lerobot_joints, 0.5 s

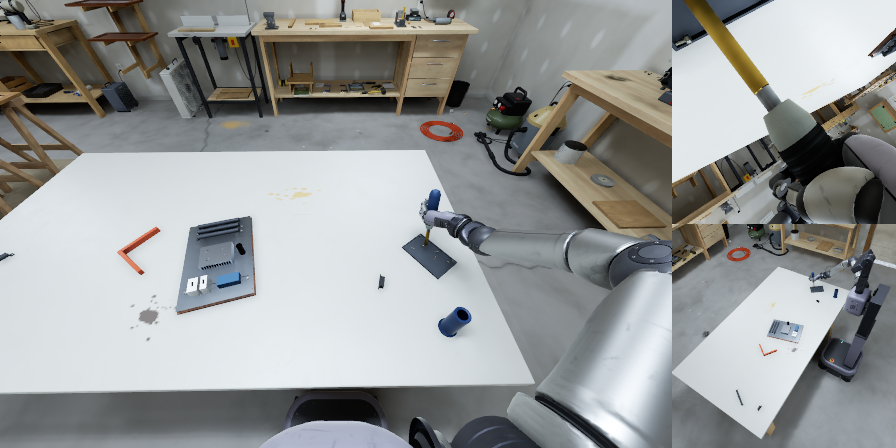R joints 119 50 14 88 -86 34 -83, 633 -298 906, 98 -18 -11, 14 94 -30, 0, tips 14 56 98, 18 61 105, 4 32 102, -10 43 100. Torso joints 740. Base. Head 0 50. Camera 129 -3 1409, 65 0 -76, 0 -100 0
{"j1.pos": 118.8, "j2.pos": 50.5, "j3.pos": 14.5, "j4.pos": 88.0, "j5.pos": -85.7, "j6.pos": 34.5, "j7.pos": -82.8, "grip.pos": 0, "thumb_x.pos": 14.3, "thumb_y.pos": 55.6, "thumb_z.pos": 98.1, "index_x.pos": 17.6, "index_y.pos": 60.5, "index_z.pos": 104.6, "middle_x.pos": 4.2, "middle_y.pos": 32.1, "middle_z.pos": 101.7, "ring_x.pos": -9.9, "ring_y.pos": 42.8, "ring_z.pos": 99.9, "t1.pos": 740.1, "forward.pos": 0.0, "left.pos": 0.0, "turn_left.pos": 0.0, "pan.pos": -0.1, "tilt.pos": 49.6}

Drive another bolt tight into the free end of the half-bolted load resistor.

{"j1.pos": 123.8, "j2.pos": 39.7, "j3.pos": 0.7, "j4.pos": 85.0, "j5.pos": -112.8, "j6.pos": 43.1, "j7.pos": -63.3, "grip.pos": 0, "thumb_x.pos": 16.5, "thumb_y.pos": 69.1, "thumb_z.pos": 89.3, "index_x.pos": 16.7, "index_y.pos": 52.5, "index_z.pos": 102.8, "middle_x.pos": 4.2, "middle_y.pos": 28.8, "middle_z.pos": 99.9, "ring_x.pos": -9.9, "ring_y.pos": 43.0, "ring_z.pos": 100.0, "t1.pos": 740.2, "forward.pos": -0.1, "left.pos": 0.1, "turn_left.pos": 0.0, "pan.pos": 0.0, "tilt.pos": 49.6}
